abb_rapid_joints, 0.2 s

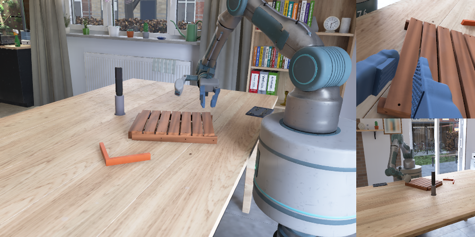R joints 39 56 89 27 96 17, 423 -177 83, -32 85 -42, 94 34 -1, 22. Torso joints 117. Base. Camera 66 942 405, 37 -87 -32, -92 -40 3
MoveAbsJ [39.4,56.4,88.7,26.6,96.1,17.1], vmax, fine, tool0;
g_MoveTo 22.0;
Set_torso [117.4];
Set_base [0.0,0.0,0.0];

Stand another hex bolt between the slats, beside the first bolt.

MoveAbsJ [46.3,52.0,94.9,30.0,89.3,19.3], vmax, fine, tool0;
g_MoveTo 12.0;
